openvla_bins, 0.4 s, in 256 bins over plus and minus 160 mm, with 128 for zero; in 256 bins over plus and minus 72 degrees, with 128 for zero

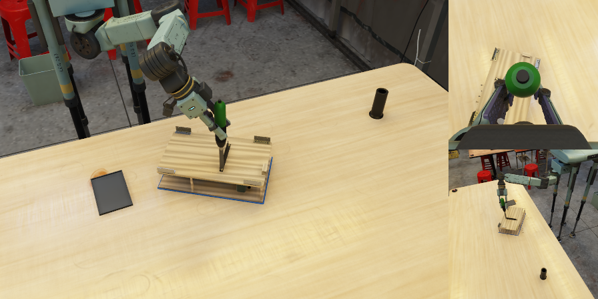R -10 -55 1129, 56 59 58, 4 68 -73, 30. Base. Camera 1713, -3 -73 -68

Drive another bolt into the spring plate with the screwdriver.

128 125 125 128 135 134 3 128 128 128
